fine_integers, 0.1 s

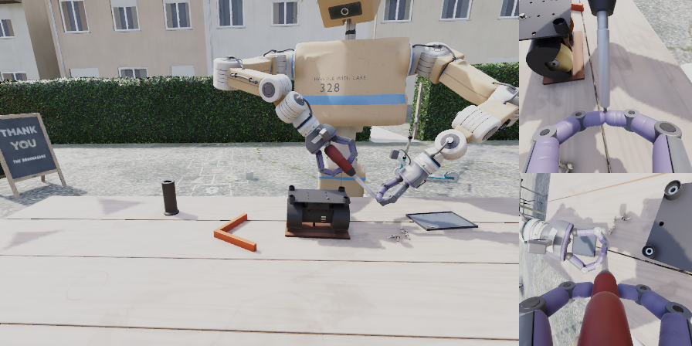R 391 -3 152, -2 69 -72, 31 -68 -66, 23, tips 0 -20 130, 0 19 130. L 393 84 57, 2 -70 -71, -100 -1 -1, 0, tips 0 7 128, 0 -7 129. Base. Camera 1184 -59 366, -93 -24 -28, -24 97 -2
39108,-290,15234,-23507,-3892,-1223,2270,0,-2038,12991,0,1892,12993,39339,8399,5696,17804,-17644,7388,0,0,693,12816,0,-700,12870,0,0,0

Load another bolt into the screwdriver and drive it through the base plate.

39249,-328,15402,-23293,-5233,-1890,772,0,-714,12249,0,-308,11674,39341,8406,5685,17804,-17644,7382,0,0,-201,12324,0,1200,11270,0,0,0
